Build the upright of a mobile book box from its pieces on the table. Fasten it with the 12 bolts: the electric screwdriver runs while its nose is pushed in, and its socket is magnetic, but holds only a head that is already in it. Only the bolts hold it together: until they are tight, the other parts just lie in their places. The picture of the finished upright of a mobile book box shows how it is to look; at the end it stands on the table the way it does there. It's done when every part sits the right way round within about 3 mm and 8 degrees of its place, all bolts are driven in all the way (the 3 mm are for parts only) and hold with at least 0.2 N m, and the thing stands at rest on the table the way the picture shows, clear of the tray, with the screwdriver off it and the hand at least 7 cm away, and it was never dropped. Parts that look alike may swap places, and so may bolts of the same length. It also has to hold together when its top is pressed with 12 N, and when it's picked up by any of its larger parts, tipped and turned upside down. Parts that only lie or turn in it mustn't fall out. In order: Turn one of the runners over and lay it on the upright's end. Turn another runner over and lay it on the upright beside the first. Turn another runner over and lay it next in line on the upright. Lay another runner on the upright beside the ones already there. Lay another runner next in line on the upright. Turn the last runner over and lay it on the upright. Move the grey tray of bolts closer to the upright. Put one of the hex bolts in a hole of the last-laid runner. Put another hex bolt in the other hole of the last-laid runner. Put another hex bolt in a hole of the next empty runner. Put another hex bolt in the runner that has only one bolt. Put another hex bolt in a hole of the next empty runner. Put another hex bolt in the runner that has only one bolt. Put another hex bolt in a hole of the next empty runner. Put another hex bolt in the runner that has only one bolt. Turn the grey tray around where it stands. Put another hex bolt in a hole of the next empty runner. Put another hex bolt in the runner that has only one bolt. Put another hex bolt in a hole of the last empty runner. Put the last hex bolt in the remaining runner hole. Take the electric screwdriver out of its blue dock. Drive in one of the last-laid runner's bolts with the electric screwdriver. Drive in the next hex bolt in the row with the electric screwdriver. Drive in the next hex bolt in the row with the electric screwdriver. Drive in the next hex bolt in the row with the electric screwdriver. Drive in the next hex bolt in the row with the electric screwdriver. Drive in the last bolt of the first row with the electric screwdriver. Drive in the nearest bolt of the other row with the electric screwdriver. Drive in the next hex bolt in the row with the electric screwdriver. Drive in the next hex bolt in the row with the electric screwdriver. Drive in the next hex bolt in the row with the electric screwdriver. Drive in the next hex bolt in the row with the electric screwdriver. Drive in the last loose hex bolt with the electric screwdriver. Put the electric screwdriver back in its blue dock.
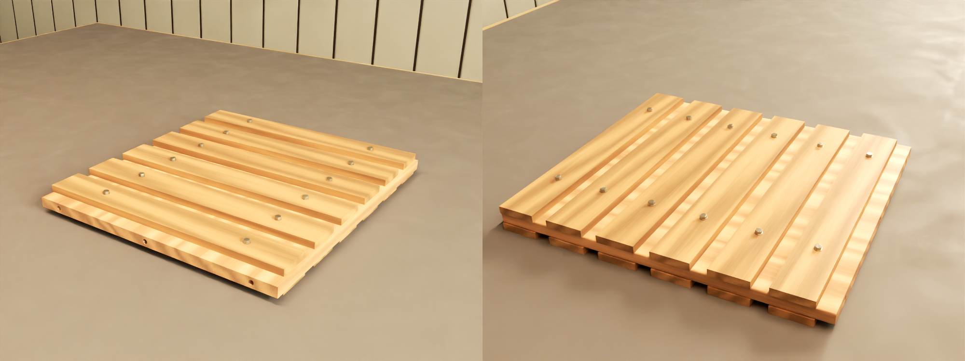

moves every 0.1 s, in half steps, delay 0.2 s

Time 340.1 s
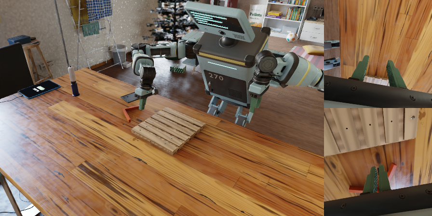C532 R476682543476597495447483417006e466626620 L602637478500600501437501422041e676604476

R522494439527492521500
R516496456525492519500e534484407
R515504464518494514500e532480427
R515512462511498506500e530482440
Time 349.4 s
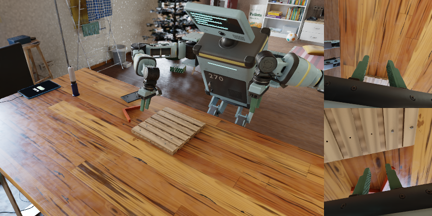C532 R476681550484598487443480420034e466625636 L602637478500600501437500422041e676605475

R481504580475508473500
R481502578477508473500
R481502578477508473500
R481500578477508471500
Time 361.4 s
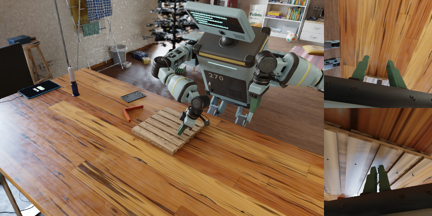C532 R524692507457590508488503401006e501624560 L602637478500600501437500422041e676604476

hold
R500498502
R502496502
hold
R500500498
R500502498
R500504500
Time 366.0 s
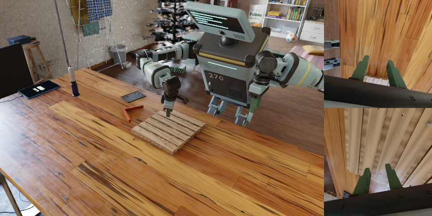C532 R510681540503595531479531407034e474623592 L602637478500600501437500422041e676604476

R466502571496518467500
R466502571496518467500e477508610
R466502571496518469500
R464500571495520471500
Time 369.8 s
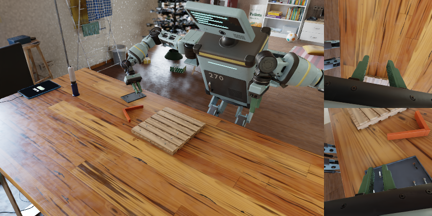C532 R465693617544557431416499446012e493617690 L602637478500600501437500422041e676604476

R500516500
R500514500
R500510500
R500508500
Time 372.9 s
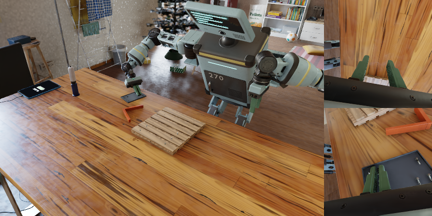C532 R465695617543557430415500447006e493617690 L602637478500600501437501422041e676604476

R513446462500496512500
R508470467501494525500
R510490467502492531500
R514498458502490535500
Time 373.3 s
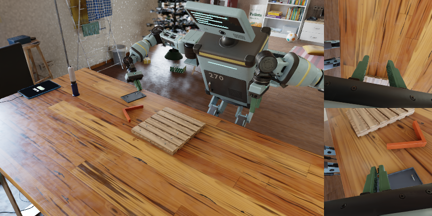C532 R467684610539562432417492445006e497615694 L602637478500600501437500422041e676604476

R516500448504490535500
R517500444506488534500
R517500442506488534500
R519500443506488534500
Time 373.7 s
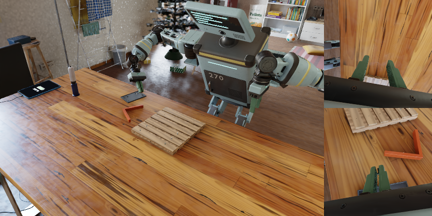C532 R471684598526574437428471437006e496613693 L602637478500600501437500422041e676604476

R519498443508486534500
R519500443510486532500
R517500442511486530500
R517498444511484530500
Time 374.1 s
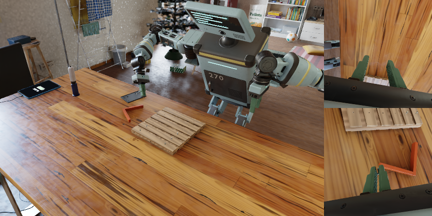C532 R474684587514581443442460429006e490613687 L602637478500600501437500422041e676604476

R517498444513484531500
R517498442513484531500
R517498442513484531500
R519496444515482529500
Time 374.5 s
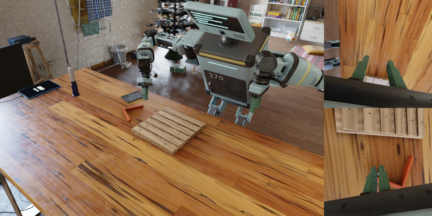C532 R478683575501588452461456419006e481619677 L602637478500600501437500422041e676604476

R519496444515482529500
R519496444515484527500e460534409
R519496444517482528500
R517496444520482526500
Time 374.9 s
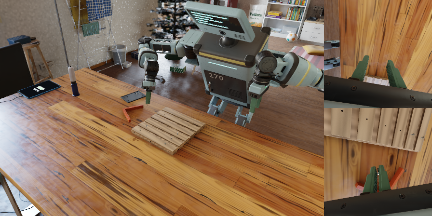C532 R482683563487591461481459411006e472628659 L602637478500600501437500422041e676604476

R519496444520482524500
R519496444520482524500
R516496446522482524500
R518498448522482522500
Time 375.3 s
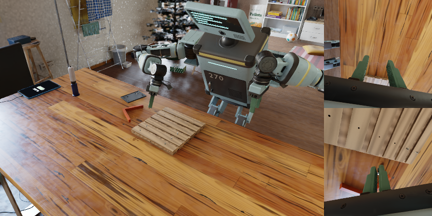C532 R486682550474592472501471404006e467633636 L602637478500600501437500422041e676604476

R514498456522482522500
R510500467523482521500
R509504473519484516500
R512510470514490511500
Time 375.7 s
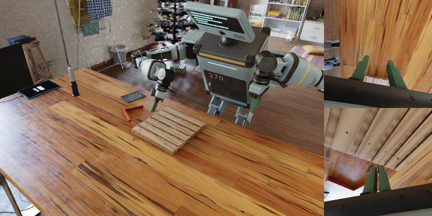C532 R489681541462591483518489402006e468634615 L602637478500600501437500422041e676604476

R512518470507496507500
R509528475502498502500
R505530487
R501522494
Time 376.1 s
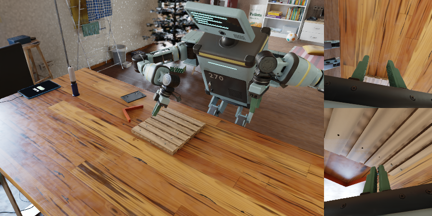C532 R491685535457590487523497403006e470636605 L602637478500600501437500422041e676604476

R498512500500500500500
hold
R500502500
hold
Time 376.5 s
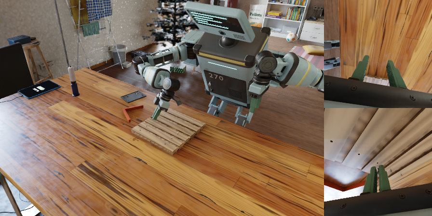C532 R491688534458590487523497403006e471637605 L602637478500600501437500422041e676604476

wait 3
R500502500
R500506500
R500510500
R500510500
R500510500
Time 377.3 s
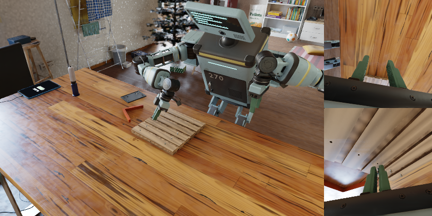C532 R491689534458590487523497403006e471638605 L602637478500600501437500422041e676604476

R500508500
R502506500
R502504500
R500504500
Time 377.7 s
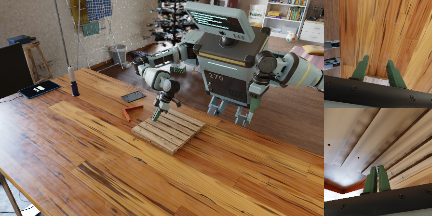C532 R491691534458590487523497403006e471639605 L602637478500600501437500422041e676604476

hold
R500502500
R500504500
R500506500
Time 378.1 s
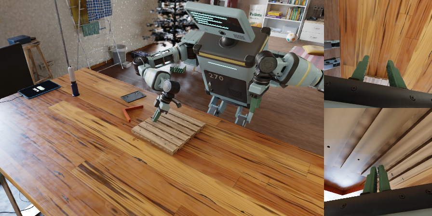C532 R491692534458590487523497403006e471639605 L602637478500600501437500422041e676604476

R500506500
R500506500
R500504500
R500502500
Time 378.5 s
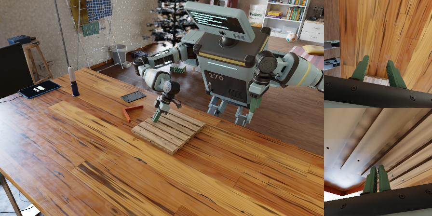C532 R492693534458590487523497403006e471640605 L602637478500600501437500422041e676604476

hold
hold
R500502500500500500514
R500502500500500500508
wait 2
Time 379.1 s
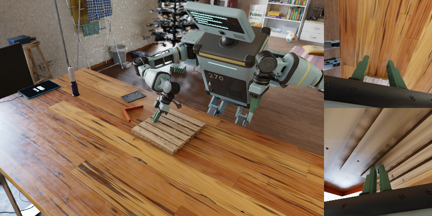C532 R492693534458590487523497403019e471640605 L602637478500600501437500422041e676604476

hold
hold
hold
hold
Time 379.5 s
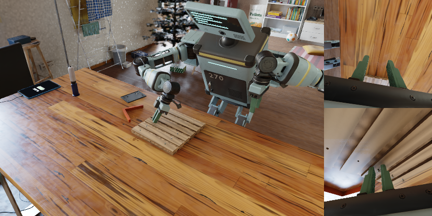C532 R492693534458590487523497403014e471640605 L602637478500600501437500422041e676604476

hold
hold
hold
hold
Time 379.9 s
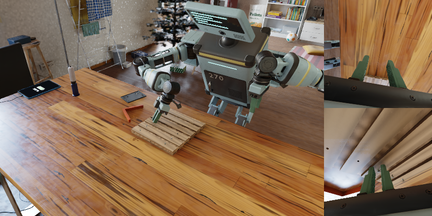C532 R492693534458590487523497403014e471640605 L602637478500600501437500422041e676604476

hold
hold
hold
hold
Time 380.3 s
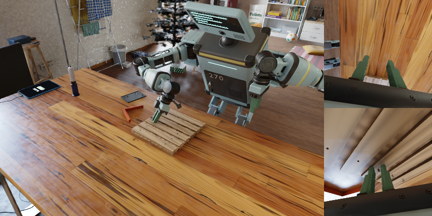C532 R492693534458590487523497403014e471640605 L602637478500600501437500422041e676604476

hold
hold
hold
R500488500
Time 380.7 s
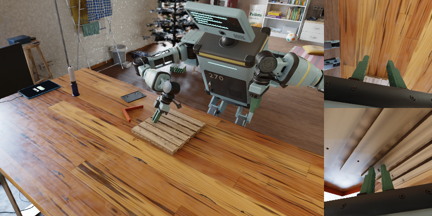C532 R492693534458590487523497403014e471640605 L602637478500600501437500422041e676604476

R500464500500500500520
R496442511e490466510
R490436531496502497500
R484452540492506490500
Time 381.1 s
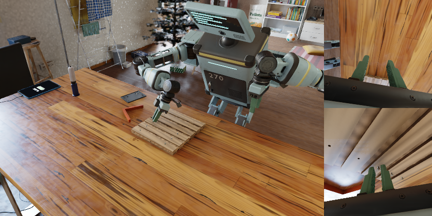C532 R492688534458590487523497403024e470636605 L602637478500600501437500422041e676604476

R487480538485510481500
R486496544480514476500
R483502560479516474500
R481504570481516472500
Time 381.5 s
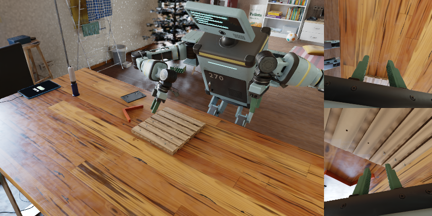C532 R489680543465592482517487402034e467633621 L602637478500600501437500422041e676604476

R481504570483516472500
R479504567483516470500
R477506569483514470500
R477504569485514471500
